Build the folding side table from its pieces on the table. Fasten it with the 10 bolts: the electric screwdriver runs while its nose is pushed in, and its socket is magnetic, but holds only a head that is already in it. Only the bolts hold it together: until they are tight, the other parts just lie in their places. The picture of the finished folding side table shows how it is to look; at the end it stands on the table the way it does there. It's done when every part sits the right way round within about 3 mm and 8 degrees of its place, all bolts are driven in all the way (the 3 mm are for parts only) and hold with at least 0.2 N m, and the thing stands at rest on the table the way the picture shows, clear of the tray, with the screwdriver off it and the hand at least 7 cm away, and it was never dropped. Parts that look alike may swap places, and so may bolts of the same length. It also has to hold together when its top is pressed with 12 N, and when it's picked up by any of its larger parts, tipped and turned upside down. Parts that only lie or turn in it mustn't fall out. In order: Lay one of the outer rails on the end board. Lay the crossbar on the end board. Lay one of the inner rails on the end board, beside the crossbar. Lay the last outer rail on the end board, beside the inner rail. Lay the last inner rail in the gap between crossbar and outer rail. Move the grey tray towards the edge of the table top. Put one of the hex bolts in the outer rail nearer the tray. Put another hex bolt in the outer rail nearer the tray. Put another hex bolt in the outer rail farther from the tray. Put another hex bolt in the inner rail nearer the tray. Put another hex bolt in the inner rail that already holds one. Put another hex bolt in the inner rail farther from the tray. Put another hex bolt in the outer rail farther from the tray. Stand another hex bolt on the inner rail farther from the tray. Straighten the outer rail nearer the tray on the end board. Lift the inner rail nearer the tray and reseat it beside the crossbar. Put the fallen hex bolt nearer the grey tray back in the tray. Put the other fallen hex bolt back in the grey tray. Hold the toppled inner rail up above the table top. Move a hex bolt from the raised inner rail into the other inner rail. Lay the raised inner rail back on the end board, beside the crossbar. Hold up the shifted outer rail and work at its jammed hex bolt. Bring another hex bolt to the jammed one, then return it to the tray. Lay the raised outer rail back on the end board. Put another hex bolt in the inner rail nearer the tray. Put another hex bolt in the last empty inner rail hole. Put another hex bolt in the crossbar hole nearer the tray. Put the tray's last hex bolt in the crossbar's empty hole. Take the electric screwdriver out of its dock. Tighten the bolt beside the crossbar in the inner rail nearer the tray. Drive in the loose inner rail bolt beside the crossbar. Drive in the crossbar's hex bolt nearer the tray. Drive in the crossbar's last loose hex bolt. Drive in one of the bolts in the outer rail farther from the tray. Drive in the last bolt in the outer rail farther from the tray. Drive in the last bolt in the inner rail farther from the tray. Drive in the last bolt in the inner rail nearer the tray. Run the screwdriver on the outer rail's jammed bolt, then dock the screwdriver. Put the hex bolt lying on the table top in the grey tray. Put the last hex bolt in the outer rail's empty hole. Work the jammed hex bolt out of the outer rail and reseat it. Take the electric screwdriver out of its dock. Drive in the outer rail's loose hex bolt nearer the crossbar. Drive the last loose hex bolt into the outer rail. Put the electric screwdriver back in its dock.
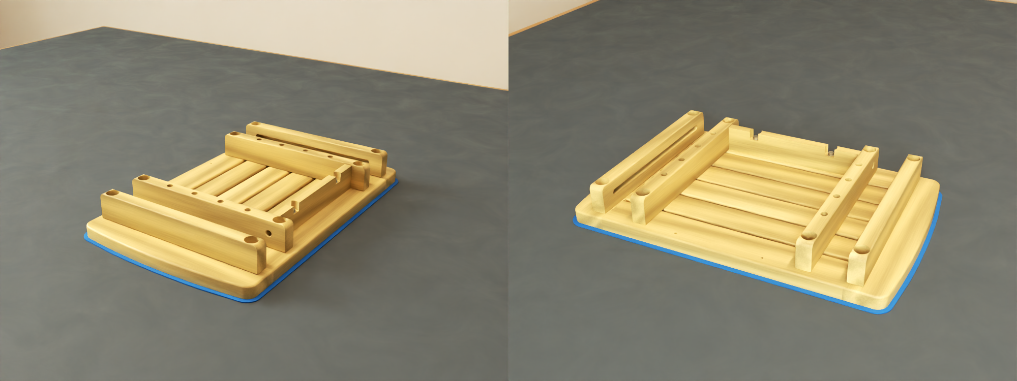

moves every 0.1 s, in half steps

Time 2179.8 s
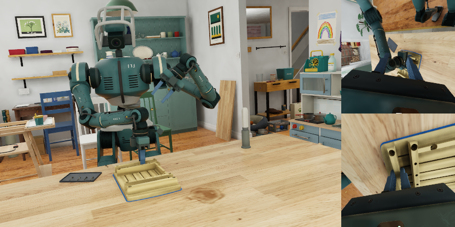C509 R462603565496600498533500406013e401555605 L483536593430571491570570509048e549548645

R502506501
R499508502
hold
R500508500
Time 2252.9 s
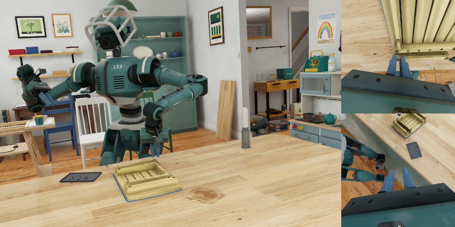C509 R356536611558577474477486404024e303540681 L478590557494592538400495497010e531524591

L437466500463504509500
L420484502454506511500
L415494503450506510500
L413502502448506508500
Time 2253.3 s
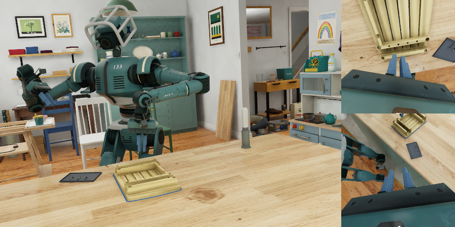C509 R356536612558577474477486404024e303540681 L462585558489599506401489504010e532523593

L413508502448506508500
L413510502447506507500e472522481
L416510501447506507500
L419510501446506504500
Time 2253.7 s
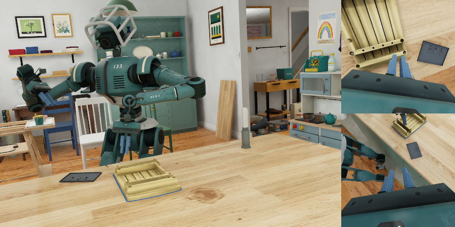C509 R356536612558577474477486404024e303540681 L444587558484594469402487513010e526528589

L422516501446506504500
L422516501445504503500
L423516502446504502500
L425518503447502500500
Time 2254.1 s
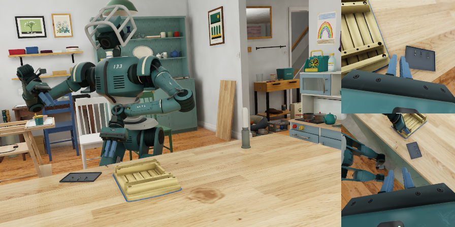C509 R356536612558577474477486404024e303540681 L426591559480574436403492521010e511542585

L426524504452502501500e411562495
L431530508460502500500
L437534507473500499500
L454532508484500501500
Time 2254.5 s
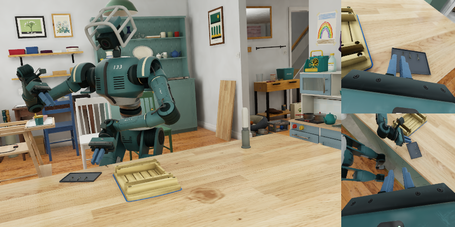C509 R356536611558577474476486404024e303540681 L413596560480554418403499523010e493554585

L475526503
L489518502
L497508500
hold
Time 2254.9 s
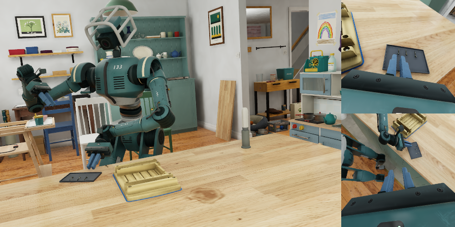C509 R356536611558577474477486404024e303540681 L408601561480550416403499523010e489556586

hold
hold
L500500500498500499500
hold
hold
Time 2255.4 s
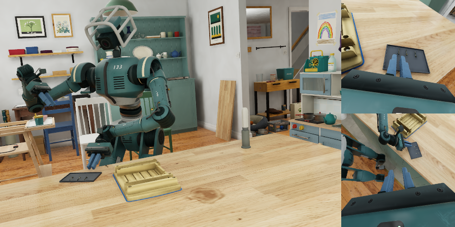C509 R356536612558577474477486404024e303540681 L408601561480550416403500523010e489556586

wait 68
L500500497
L495504486
L489510474502502501500
L488514466
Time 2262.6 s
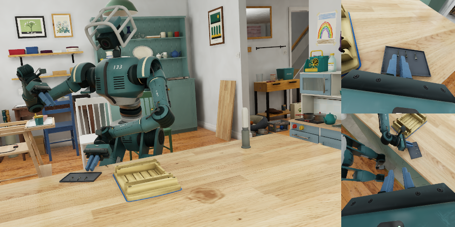C509 R356536612558577474477486404024e303540681 L407602557479550416403499524010e489556586

L491516463
L493514470
L494512478
L495512486
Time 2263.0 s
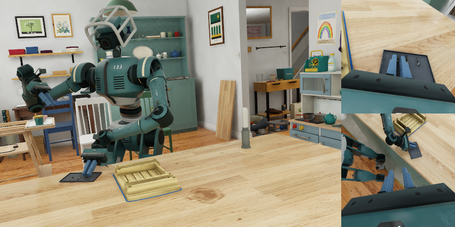C509 R356536612558577474477486404024e303540681 L405605551479550416403499524010e488556585

L496510495
L498508499
L501504498
hold
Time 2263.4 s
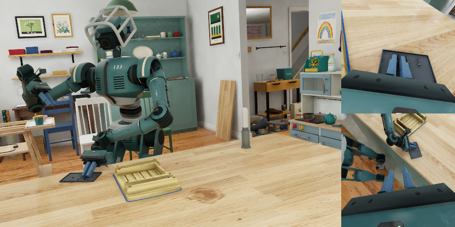C509 R356536612558577474477486404024e303540681 L405607551479550416403499524010e487556585

hold
L500502500501500498490
hold
hold
hold
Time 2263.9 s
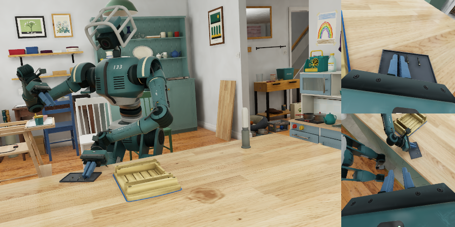C509 R356536612558577474477486404024e303540681 L405607551479551416403500524006e487556585

hold
hold
hold
L502502501500500500500
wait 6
L500500500
L500492500
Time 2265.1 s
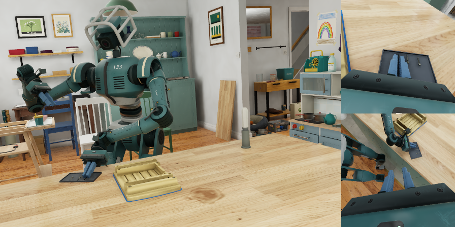C509 R356536612558577474477486404024e303540681 L405607551479550416403500524006e487556585

L502482501503500500500
L503468500510500500500
L507460498520500500500
L514460495533498500500
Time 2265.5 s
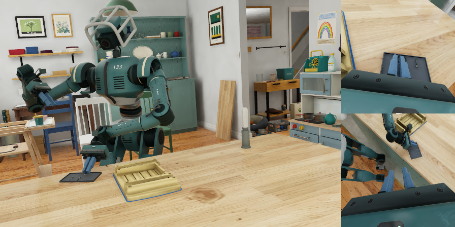C509 R356536612558577474477486404024e303540681 L406601551479557421403498524006e490552583

L525466494543496500500
L533470493551496499500
L536472492554496498500
L538474493554496496500
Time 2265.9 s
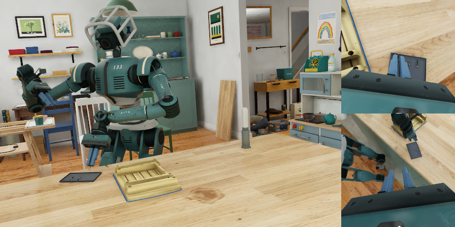C509 R356536611558577474477486404024e303540681 L412594549481581445402490519006e497543580

L543478493554494496500
L545482494555492494500
L546484492555492494500
L546486492553494493500
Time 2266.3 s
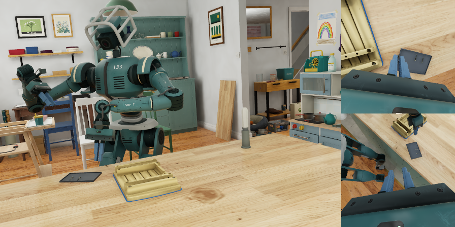C509 R356536612558577474477486404024e303540681 L420590547486596475401488511006e502536578

L550488493554494491500
L550490493553492490500
L548494493551492489500
L546502492547494488500
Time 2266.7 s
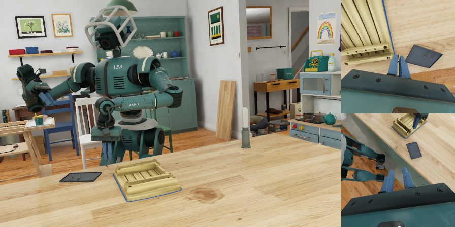C509 R356536612558577474476486404024e303540681 L432587545493598519400493501006e499534576

L546508489542494487500
L537520491532496491500
L528526493519498495500
L517526498508498496500
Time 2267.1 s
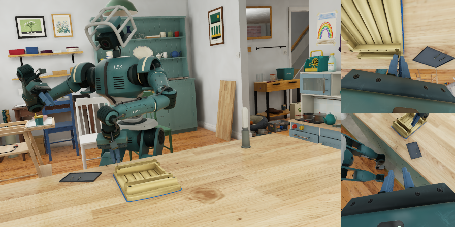C509 R356536611558577474476486404024e303540681 L440591543498591542400499497006e493535575

L506520499
L501512498
hold
hold
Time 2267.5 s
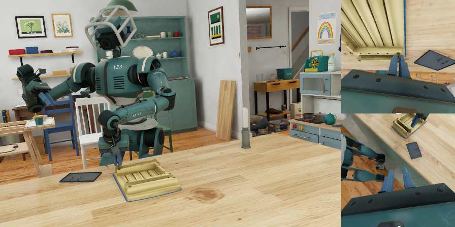C509 R356536612558577474477486404024e303540681 L441593543499590543400500496006e493536575

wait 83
L499502502
L499506502
L499508502
L500510500
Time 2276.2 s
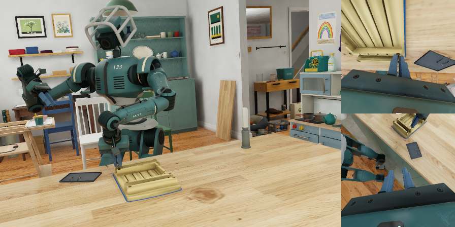C509 R356536612558577474477486404024e303540681 L441594543499590543400500496006e492536575

L501510498
L501510498
L500508500
L499506502
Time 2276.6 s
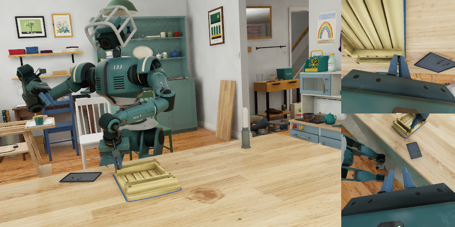C509 R356536611558577474477486404024e303540681 L441596543499590543400500496006e492537576

L500504500
L500504500
hold
L500502503e501494498
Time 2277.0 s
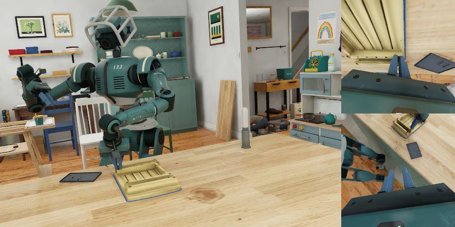C509 R356536611558577474477486404024e303540681 L441597543499590543400500496006e492537576

L499500502
hold
L500500497
hold
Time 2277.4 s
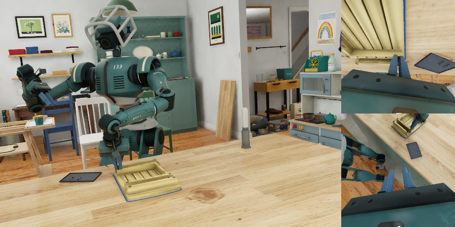C509 R356536612558577474477486404024e303540681 L441597543499590543400500496006e492536576

L500502500
L500504500
L500504500
L500504500
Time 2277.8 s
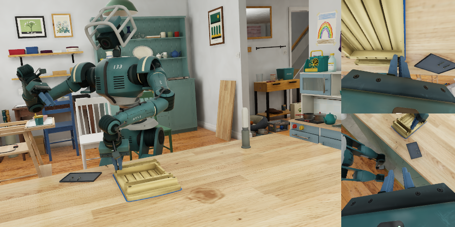C509 R356536612558577474477486404024e303540681 L441598543499590543400500496006e492537576

hold
hold
hold
hold
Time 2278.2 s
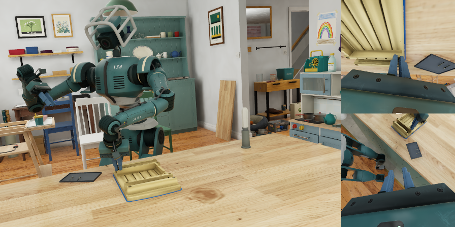C509 R356536612558577474477486404024e303540681 L441598543499590543400500496006e492537576

hold
hold
hold
hold
L500500500502500501514
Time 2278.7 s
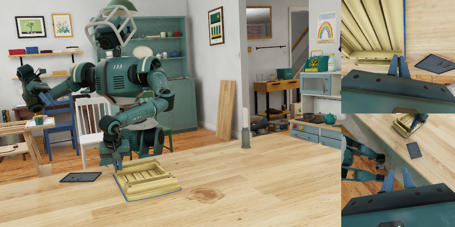C509 R356536612558577474477486404024e303540681 L441598543499590543400500496006e492537576

L500500500502500501504
hold
hold
hold
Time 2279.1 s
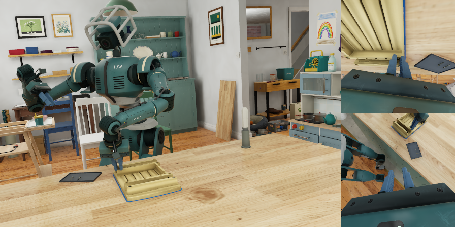C509 R356536612558577474477486404024e303540681 L441598543498590543400500496010e491537576

hold
hold
hold
hold
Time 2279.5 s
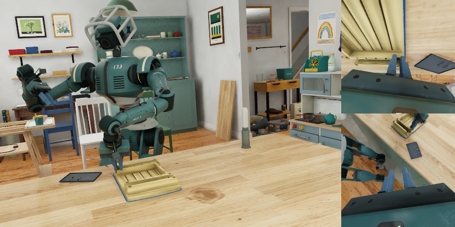C509 R356536612558577474477486404024e303540681 L441598543498590543400500496010e491537576

hold
hold
hold
hold
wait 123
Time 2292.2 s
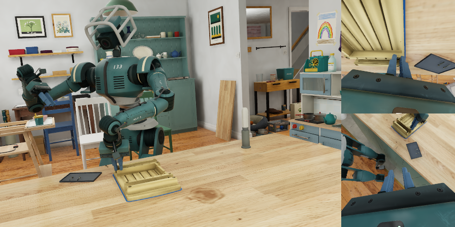C509 R356536612558577474477486404024e303540681 L441598543498590543400500496010e491537576

L500496500
L500486500
L500472500496500499500
L498456499489502502500
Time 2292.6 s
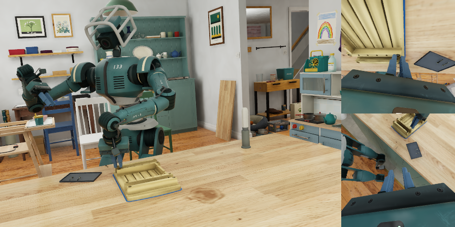C509 R356536611558577474477486404024e303540681 L441594543498591541400500496010e493536575

L492450501478502503500
L474454508465502506500
L459468514455504506500
L448484518450504507500
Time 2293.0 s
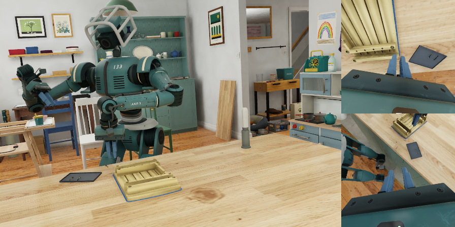C509 R356536612558577474477486404024e303540681 L435585545496599514400496500010e501532576

L446496522448504506500
L445502523448506506500
L445506523448506506500
L446510522448504506500e481512498
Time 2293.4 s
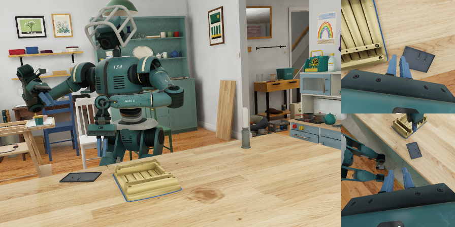C509 R356536612558577474477486404024e303540681 L423586550491596475400493506010e502534577

L449512521448504503500
L449514521448504503500
L449516521448504503500
L450518520446504502500
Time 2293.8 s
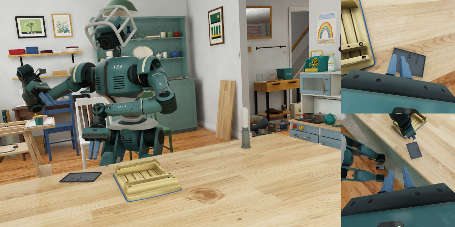C509 R356536612558577474477486404024e303540681 L413589555489582444401494510010e494539577

L451520521447504500500
L453524522450502500500
L457528523457500500500
L465532519470500500500
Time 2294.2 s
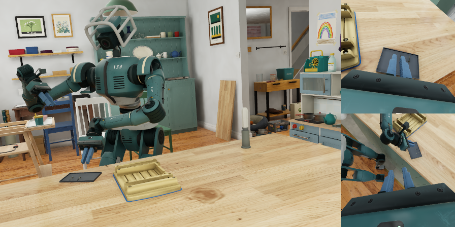C509 R356536612558577474477486404024e303540681 L402595560488555417401499513010e479549580

L475534513482502501500
L487528508
L496520505498500499500
hold
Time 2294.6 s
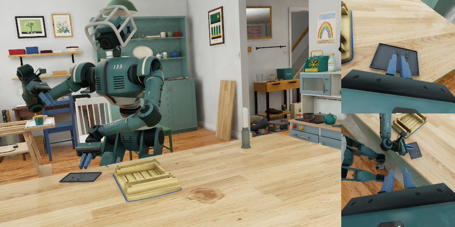C509 R356536611558577474477486404024e303540681 L399601562488550414401500514010e474553583

hold
L500500500
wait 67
L500502497
L496506482500498500500
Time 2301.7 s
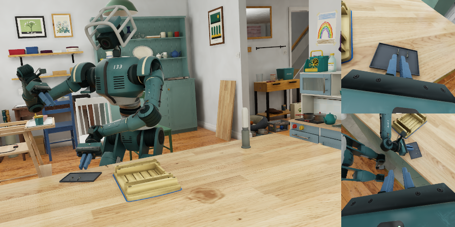C509 R356536612558577474477486404024e303540681 L399601561488550414401500514010e474553583

L491512468
L492514461
L495514464
L496514472
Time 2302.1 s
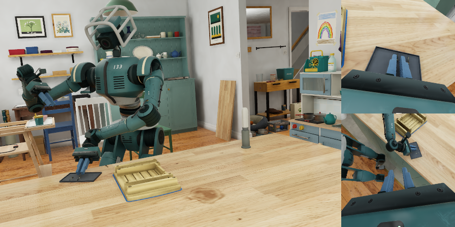C509 R356536611558577474477486404024e303540681 L398604554489550414401500513010e473553583

L499512482
L499510492
L498510496
L498508499
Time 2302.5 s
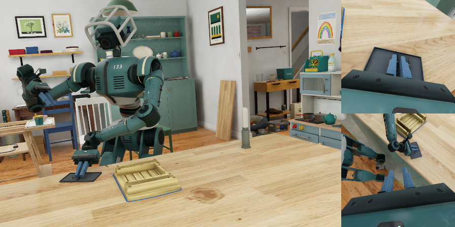C509 R356536612558577474477486404024e303540681 L397606552489550414401500513010e473553583

L500506500
hold
hold
L502502501500500500490
hold
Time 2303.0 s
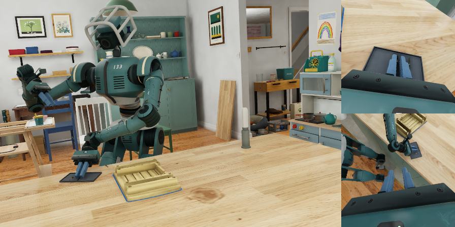C509 R356536612558577474477486404024e303540681 L397607552489550414401500513008e473553583

hold
hold
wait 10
L500498500
L500484500
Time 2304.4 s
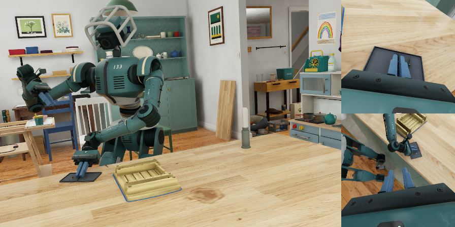C509 R356536611558577474477486404024e303540681 L398606552489550414401500513006e473553583

L506466499504500501500
L524450498512498504500
L549448495520498507500
L570458493534496511500e593454477
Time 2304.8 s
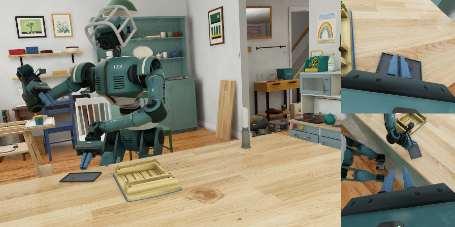C509 R356536612558577474477486404024e303540681 L405597552487559421401495512006e481548580

L582468492545494514500
L585474494550492513500
L586480495553492513500
L588484497554490511500
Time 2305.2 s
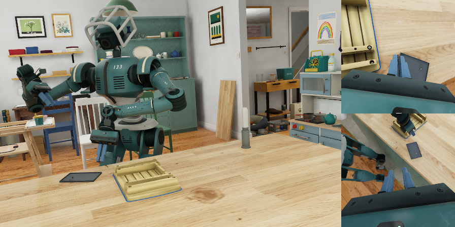C509 R356536612558577474476486404024e303540681 L424591550484583447402482502006e504538579

L590486498556490510500
L591486499555488507500
L591486496554486506500
L592490497556486502500
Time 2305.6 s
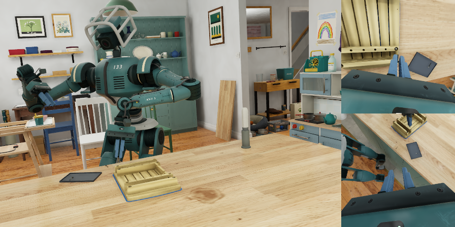C509 R356536612558577474476486404024e303540681 L443588550482597482403479484006e522528585

L592494497557486501500
L592494497556486500500
L592496497552486497500
L592500497549488495500
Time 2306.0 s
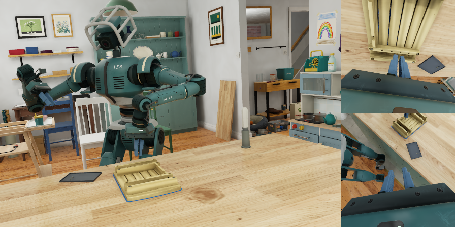C509 R356536612558577474476486404024e303540681 L464587549483596520406490468006e528524589

L588506497544490495500
L581514496532494494500
L569522495519496495500
L542526497508498496500
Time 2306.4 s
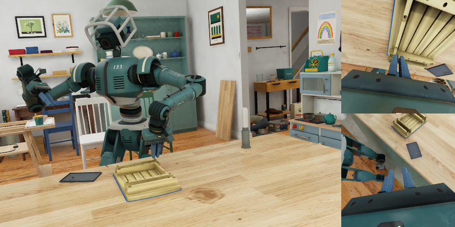C509 R356536611558577474476486404024e303540681 L478589548484591538407499463006e528525589

L520524500
L507514500
L503506500500500500500
hold
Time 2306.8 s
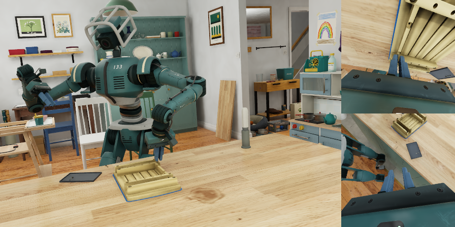C509 R356536612558577474477486404024e303540681 L481593548484591539407500462006e528526589

hold
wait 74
L498500499499500502500
L498504499499500504500
L499506502500500507500
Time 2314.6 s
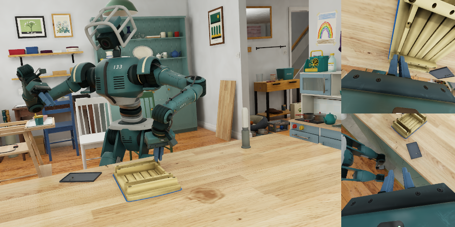C509 R356536612558577474477486404024e303540681 L481593548483591539407499462006e528526590

L500508500
L500510500
L499512502
L499512502
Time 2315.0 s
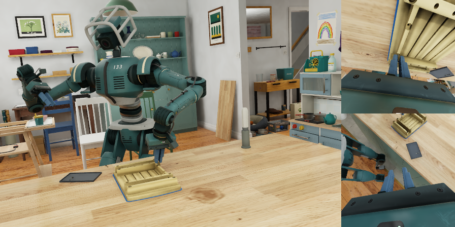C509 R356536611558577474477486404024e303540681 L481595548481590539407497462006e528527590

L500510500
L501508498
L501506498e498494496
hold
